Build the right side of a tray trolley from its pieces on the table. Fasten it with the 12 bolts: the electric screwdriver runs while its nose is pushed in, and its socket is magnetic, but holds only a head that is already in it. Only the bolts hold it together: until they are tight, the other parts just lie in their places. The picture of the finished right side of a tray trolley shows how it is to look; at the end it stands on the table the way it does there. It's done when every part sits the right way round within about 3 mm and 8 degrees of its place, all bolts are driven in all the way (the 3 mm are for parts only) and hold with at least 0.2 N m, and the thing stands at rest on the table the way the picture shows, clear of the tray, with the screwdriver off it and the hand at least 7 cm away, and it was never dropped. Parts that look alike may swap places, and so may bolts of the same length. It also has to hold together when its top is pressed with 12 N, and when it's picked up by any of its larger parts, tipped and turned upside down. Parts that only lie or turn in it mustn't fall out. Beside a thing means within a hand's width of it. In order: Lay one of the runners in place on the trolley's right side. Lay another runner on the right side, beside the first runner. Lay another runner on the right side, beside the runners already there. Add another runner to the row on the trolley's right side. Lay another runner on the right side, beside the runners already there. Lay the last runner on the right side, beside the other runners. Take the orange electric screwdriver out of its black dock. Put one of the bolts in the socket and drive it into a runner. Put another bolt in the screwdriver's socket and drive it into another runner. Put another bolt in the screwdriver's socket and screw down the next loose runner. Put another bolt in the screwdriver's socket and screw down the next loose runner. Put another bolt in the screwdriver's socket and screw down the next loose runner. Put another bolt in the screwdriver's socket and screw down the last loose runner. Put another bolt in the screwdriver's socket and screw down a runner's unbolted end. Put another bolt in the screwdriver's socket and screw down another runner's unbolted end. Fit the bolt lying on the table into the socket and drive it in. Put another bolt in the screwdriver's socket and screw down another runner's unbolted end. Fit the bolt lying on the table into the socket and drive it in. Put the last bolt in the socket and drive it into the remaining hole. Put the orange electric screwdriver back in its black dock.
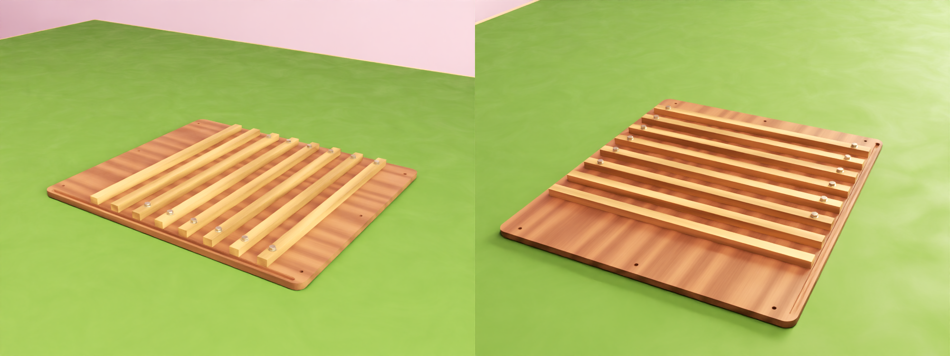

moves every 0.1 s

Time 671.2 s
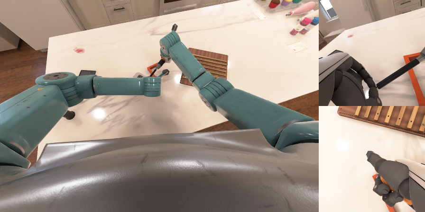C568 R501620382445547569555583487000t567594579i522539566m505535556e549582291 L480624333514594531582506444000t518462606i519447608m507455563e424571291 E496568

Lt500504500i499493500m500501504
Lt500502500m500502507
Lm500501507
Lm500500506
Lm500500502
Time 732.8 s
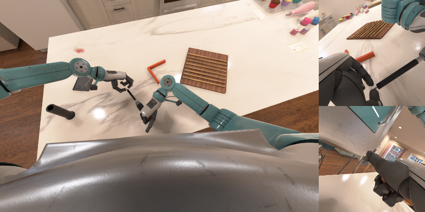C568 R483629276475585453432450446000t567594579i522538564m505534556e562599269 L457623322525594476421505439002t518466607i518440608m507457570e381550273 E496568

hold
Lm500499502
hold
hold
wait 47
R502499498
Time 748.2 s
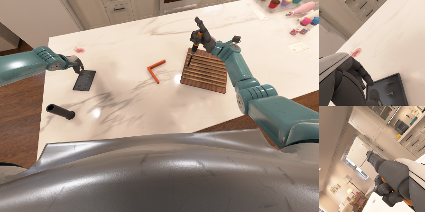C568 R533582363407487466467490594000t567594579i522538564m505534556e582582286 L387626355500600500532500405003t518466607i518440608m506456574e377545269 E496568

R500505500
hold
hold
hold
hold
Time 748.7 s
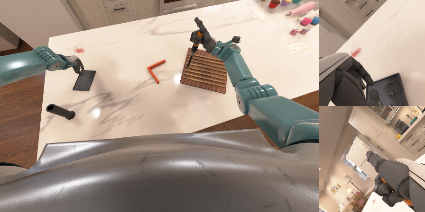C568 R532582363407487466467490594000t567594579i522538564m505534556e582582286 L387626355500600500532500405003t518466607i518440608m506456574e377545269 E496568

hold
hold
hold
hold
hold
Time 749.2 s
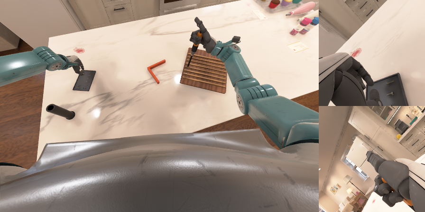C568 R532582363407487466467490594000t567594579i522538564m505534556e582582286 L387626355500600500532500405003t518466607i518440608m506456574e377545269 E496568

R501504500
hold
R500504500
R500504500
hold
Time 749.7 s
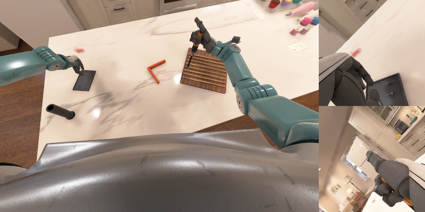C568 R532582363407487466467490594000t567594579i522538564m505534556e582582286 L387626355500600500532500405003t518466607i518440608m506456574e377545269 E496568

hold
R501505500
hold
R500504500
hold
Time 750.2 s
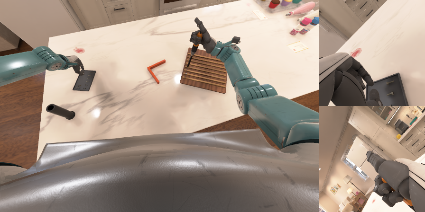C568 R533583363407487466467490594000t567594579i522538564m505534556e582582286 L387626355500600500532500405003t518466607i518440608m506456574e377545269 E496568

hold
hold
hold
R500505500
hold
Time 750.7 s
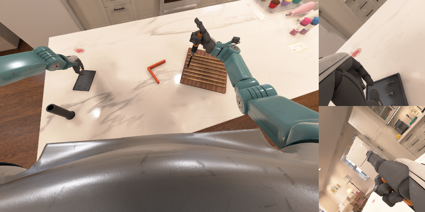C568 R533583363407487466467490594000t567594579i522538564m505534556e582582286 L387626355500600500532500405003t518466607i518440608m506456574e377545269 E496568

hold
hold
hold
hold
hold
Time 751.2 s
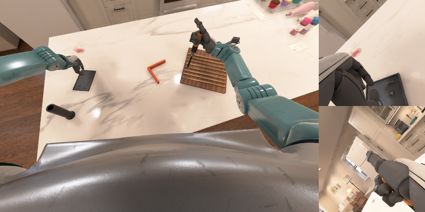C568 R532583363407487466467490594000t567594579i522538564m505534556e582582286 L387626355500600500532500405003t518466607i518440608m506456574e377545269 E496568

Re459512502
hold
hold
R500504499
hold
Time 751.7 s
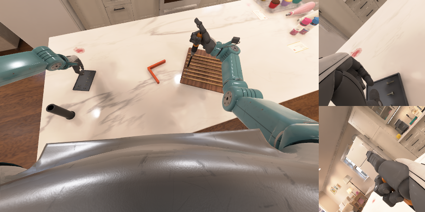C568 R533583363407487466467490594000t567594579i522538563m505534555e572585287 L387625355500600500532500405003t518466607i518440608m506456574e377545269 E496568

R501504501i500502495
R501505501
hold
hold
hold
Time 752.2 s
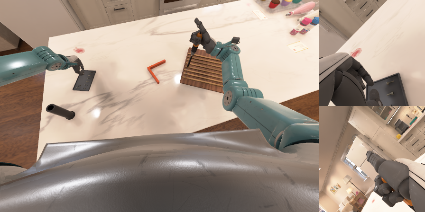C568 R533583363407487466467490594000t567594579i522538563m505534556e572585287 L387626355500600500532500405003t518466607i518440608m506456574e376545269 E496568

hold
hold
hold
hold
hold
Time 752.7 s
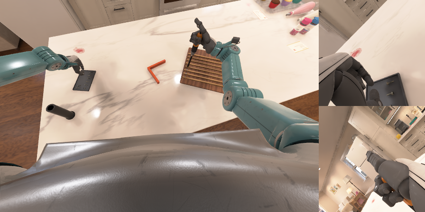C568 R533583363407487466467490594000t567594579i522538563m505534556e572585287 L387626355500600500532500405003t518466607i518440608m506456574e376545269 E496568

hold
hold
hold
Re494501500
hold
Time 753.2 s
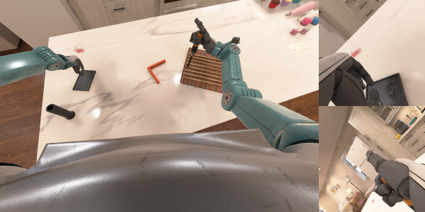C568 R533583363407487466467490594000t567594579i522538563m505534556e571585288 L387625355500600500532500405003t518466607i518440608m506456574e376545269 E496568

R500503499499500501500
R502501497500500502500
R506501491504500504500
R510502485508500507500
R514504480511500509500
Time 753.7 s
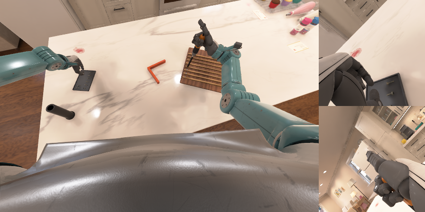C568 R536583358408484465468479593000t567594579i522538563m505534556e570587285 L387625355500600500532500405003t518466607i518440608m506456574e376545269 E496568

R515506478512500510500
R515507477513500510500
R515508478512499510500e507501495
R512508483509499508500
R509506489506500506500
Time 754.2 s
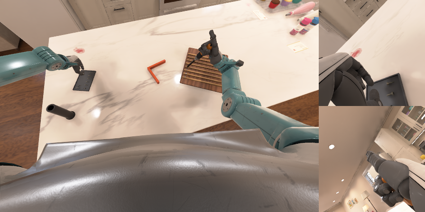C568 R543585348410479461473456586000t567594579i522538563m505534556e572590282 L387626355500600500532500405003t518466607i518440608m506456574e376545269 E496568

R505501494e505501498
R502496497501499501500
R502489497
R502483497
R501481498e502506492
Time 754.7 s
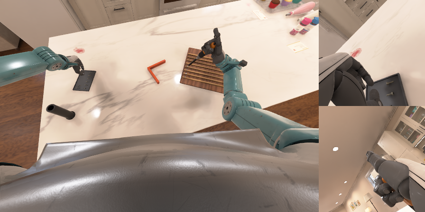C568 R544582346411478460474454585000t567594579i522538563m505534556e573591279 L387626355500600500532500405003t518466607i518440608m506456574e377545269 E496568

R500482500500500501500
R500489500
hold
hold
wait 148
L500501500
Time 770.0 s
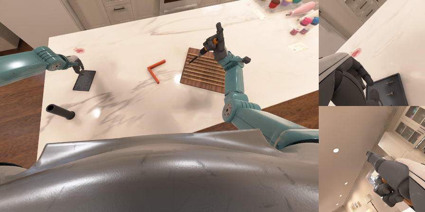C568 R544577346411477460474454585000t567594579i522538563m505534556e574592278 L387626355500600500532500405003t518466607i518440608m506456574e376545269 E496568

L502504500501501500500
L504509499503502501500
L507515499504503501500
L508518499505504501500
L505516499
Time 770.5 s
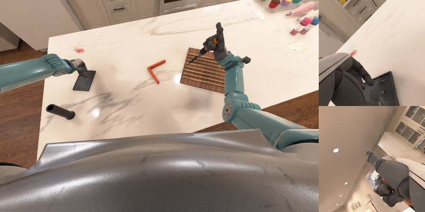C568 R544577346411477460474454585000t567594579i522538563m505534556e574592278 L390632355498600505527506404003t518466607i518440608m506456574e377549268 E496568

L502513499
L500509499
L500507500e502501503
L500505500
L500503500
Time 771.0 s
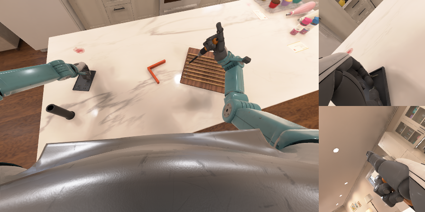C568 R544576345411477460474454585000t567594579i522538563m505534556e574592278 L390636355498600506527507404002t517466606i518440608m506456574e378551269 E496568

hold
hold
hold
hold
hold
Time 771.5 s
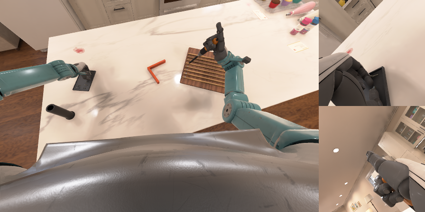C568 R544576345411477460474454585000t567594579i522538563m505534556e574592278 L390636355498600506527507404002t517465606i518440608m506456574e378551270 E496568

hold
hold
Lt501501501
hold
hold
Lt500501502
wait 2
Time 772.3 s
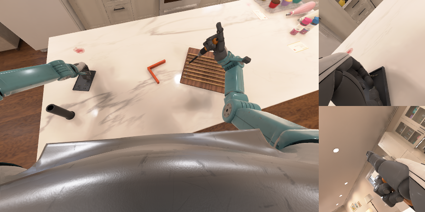C568 R544576345411477460474454585000t567594579i522538563m505534556e574592278 L390636355498600506527507404002t518465606i518440608m506456574e378551270 E496568

hold
Lt501502501
hold
hold
hold
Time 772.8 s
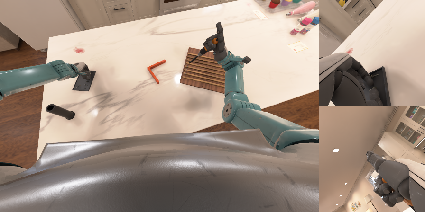C568 R544576345411477460474454585000t567594579i522538563m505534556e574592278 L390636355498600506527507404002t518466606i518440608m506456574e378551269 E496568

hold
hold
Lt500502502
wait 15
Lt500502501
hold
Lt500496500i501505500
hold
Li500505500
Li500505500
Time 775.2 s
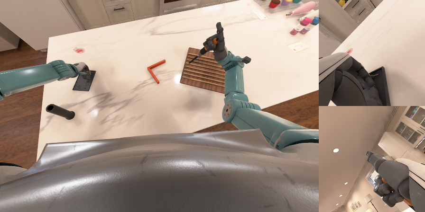C568 R544576345411477460474454585000t567594579i522538563m505534556e574592278 L390636355498600506527507404000t518462606i519445608m506456574e378551269 E496568

Lt500499500i500505500
Lt500502499i500501499
Lt501498498i501503498m500500498
Lm500500497
Li500503499
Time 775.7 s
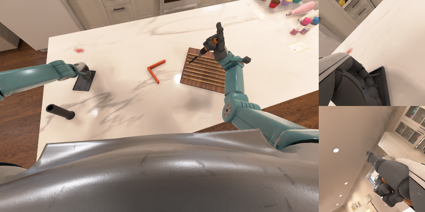C568 R544576345411477460474454585000t567594579i522538563m505534556e574592277 L390636355498600506527507404000t518462605i520448607m506456572e378551269 E496568

Lt500497499i500503499m500500497
Lt500496499i500504498m500500497
L499499499i501504498m500500497
L499496499m500500497
L500491500m500500497
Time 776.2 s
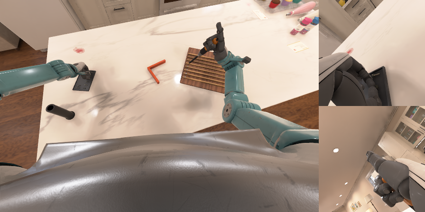C568 R544576345411477460474454585000t567594579i522538563m505534556e574592277 L390635354498600506527506404000t518461605i520448607m506456568e378551269 E496568

L500487501m500500497
L500484500i500505498m500500497
L500484500t500498499i500503498
L499487500t500497499
L500492500i501504498
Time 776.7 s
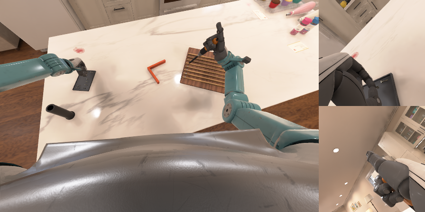C568 R544576345411477460474454585000t567594579i522538563m505534556e574592277 L390628355498600506527507404000t518461605i519449608m506456564e376547267 E496568

L500496500
hold
hold
hold
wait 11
Lt501496499
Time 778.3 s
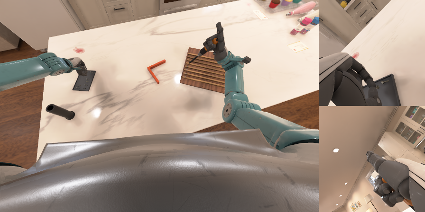C568 R544576345411477460474454585000t567594579i522538563m505534556e574592277 L390627355498600506527507404000t518461606i520449608m506456564e376546267 E496568

hold
hold
Li501504497
hold
hold
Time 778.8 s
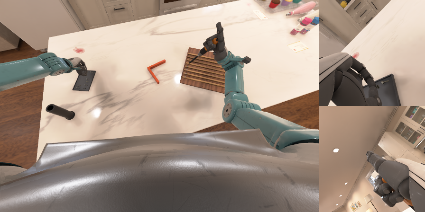C568 R544576345411477460474454585000t567594579i522538563m505534556e574592277 L390627355498600506527507404000t518461606i520449608m506456564e376546267 E496568

hold
hold
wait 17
Li500505496
hold
hold
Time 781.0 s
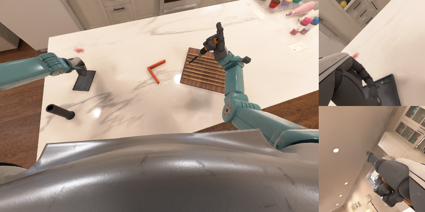C568 R544576345411477460474454585000t567594579i522538563m505534556e574592277 L390627355498600506527507404000t518461606i519449608m506456564e376546267 E496568

Lt501498499i501504497m500500501
Lm500500502
hold
Lm500500502
hold
hold
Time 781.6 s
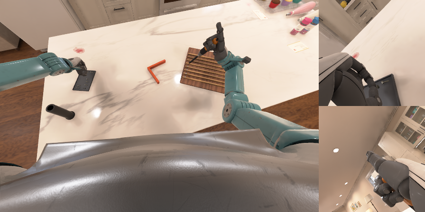C568 R544576345411477460474454585000t567594579i522538563m505534556e574592277 L390627355498600506527507404000t518461606i520449608m506456567e376546267 E496568

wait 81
R499499499501500499500 Lt500498499
R495499498502499497500 L502498499501501500500
R490499495503498496500e504500497 L505496498501503500500
R482497489507496492500 L508492496500505499500
R474496483510494489500e503503494 L512489494500506498500
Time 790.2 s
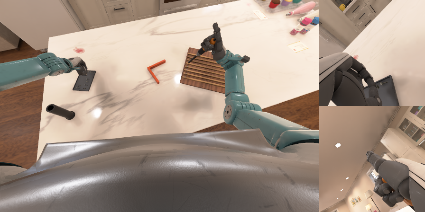C568 R541576344411482458470452583000t567594579i522538563m505534556e575593276 L391626354498600507524507403000t518461606i520449608m506456567e375546266 E496568

R465497477514492486500 L516486492500508497500
R460499472516491484500 L519483491500511496500
R459501468518489485500 L520482490499512496500
R461506466518487486500 L520483490499511497500
R464510464518486488500e502501497 L522484490500511497500
